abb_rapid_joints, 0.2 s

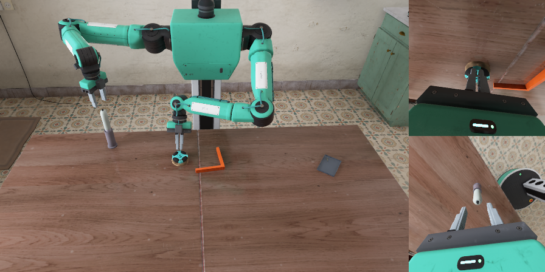R joints 59 98 -52 128 -83 93 -32, 370 -471 266, -1 0 -100, -90 43 0, 48. L joints 65 0 -100 107 36 -95 106, 427 -130 45, 46 -3 -89, 4 100 -1, 6. Torso joints 624. Base. Camera 1443 -4 989, -76 -1 -65, 0 100 0
T_ROB_R: MoveAbsJ [59.0,97.5,-52.1,128.4,-82.6,93.4,-32.2], vmax, fine, tool0;
T_ROB_R: g_MoveTo 48.3;
T_ROB_L: MoveAbsJ [64.7,0.5,-99.7,106.6,36.2,-95.4,105.8], vmax, fine, tool0;
T_ROB_L: g_MoveTo 6.0;
Set_torso [624.5];
Set_base [0.0,0.0,0.0];

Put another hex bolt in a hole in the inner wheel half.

T_ROB_L: MoveAbsJ [64.6,0.5,-99.7,106.5,36.1,-95.4,105.8], vmax, fine, tool0;
T_ROB_L: g_MoveTo 0.0;
